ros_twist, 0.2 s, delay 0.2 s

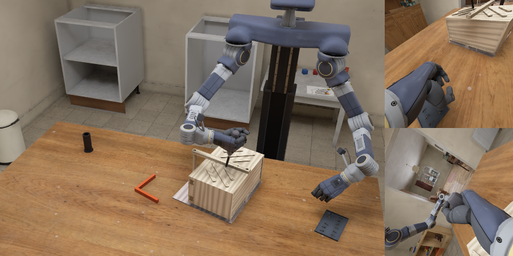R 500 -73 356, -69 72 10, 70 69 -18, 0, tips 35 63 103, 20 37 68, 6 36 68, -9 33 64, -22 31 61. L 459 242 87, -30 -30 -91, -71 70 0, 4, tips 17 -33 106, 18 -61 108, 6 -43 74, -10 -41 66, -21 -39 59. Base. Camera 1864 80 1230, -81 -23 -53, -28 96 2

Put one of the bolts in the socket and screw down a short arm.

right_twist: {linear: {x: -0.038, y: -0.028, z: 0.002}, angular: {x: 0.13, y: -0.22, z: 0.00}}
right_gripper: {position: 0.000}
right_thumb: {thumb_x: 0.000, thumb_y: 0.000, thumb_z: 0.000}
right_index: {index_x: 0.000, index_y: 0.000, index_z: 0.000}
right_middle: {middle_x: 0.000, middle_y: 0.000, middle_z: 0.000}
right_ring: {ring_x: 0.000, ring_y: 0.000, ring_z: 0.000}
right_little: {little_x: 0.000, little_y: 0.000, little_z: 0.000}
left_twist: {linear: {x: 0.000, y: 0.000, z: 0.000}, angular: {x: 0.00, y: 0.00, z: 0.00}}
left_gripper: {position: 0.004}
left_thumb: {thumb_x: 0.000, thumb_y: 0.000, thumb_z: 0.000}
left_index: {index_x: 0.000, index_y: 0.000, index_z: 0.000}
left_middle: {middle_x: 0.000, middle_y: 0.000, middle_z: 0.000}
left_ring: {ring_x: 0.000, ring_y: 0.000, ring_z: 0.000}
left_little: {little_x: 0.000, little_y: 0.000, little_z: 0.000}
cmd_vel: {linear: {x: 0.000, y: 0.000}, angular: {z: 0.00}}
